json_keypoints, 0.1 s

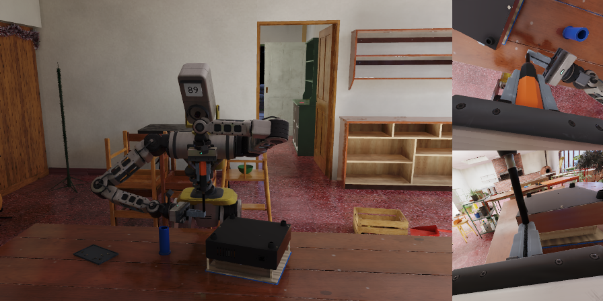R 296 31 129, 18 98 -1, 98 -18 0, 3. L 296 38 281, 0 1 -100, 2 -100 -1, 27. Base. Camera 1741 262 702, -97 -9 -21, -9 100 -1
{"right": {"points": [274.4, -87.3, 130.0, 284.9, 32.8, 129.1, 307.4, 28.7, 129.2]}, "left": {"points": [296.0, 37.1, 400.7, 296.1, 14.3, 280.6, 295.1, 61.3, 280.9]}, "base": [0.0, 0.0, 0.000]}

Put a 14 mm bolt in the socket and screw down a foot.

{"right": {"points": [274.6, -87.1, 131.4, 277.3, 34.3, 131.1, 314.4, 27.7, 131.2]}, "left": {"points": [295.8, 36.9, 402.7, 295.9, 24.0, 282.6, 295.4, 51.5, 282.8]}, "base": [-0.2, 0.0, 0.000]}
